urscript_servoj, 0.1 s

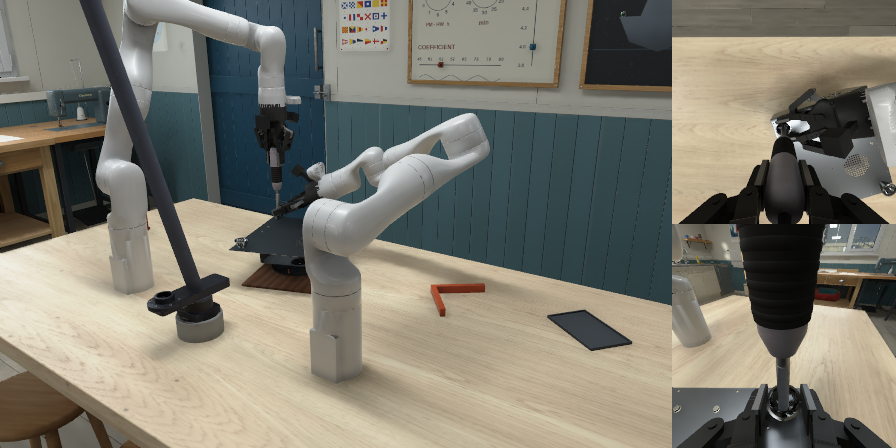R joints -6 78 -67 85 1 33 89, 454 166 138, -30 85 -44, 94 34 1, 34. L joints 6 17 -22 90 7 74 -29, 447 176 292, 0 1 -100, 0 -100 -1, 31. Camera -679 -907 599, 75 58 -31, 61 -79 -2
servoj([-0.1005, 1.3606, -1.1774, 1.4838, 0.0202, 0.5749, 1.5537]) # right
rq_move(153) # right
servoj([0.1015, 0.3015, -0.3774, 1.5755, 0.1237, 1.2845, -0.5013]) # left
rq_move(164) # left

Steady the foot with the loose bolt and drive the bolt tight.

rq_move(183) # right
servoj([0.1028, 0.3026, -0.3769, 1.5908, 0.1257, 1.2678, -0.5043]) # left
rq_move(193) # left
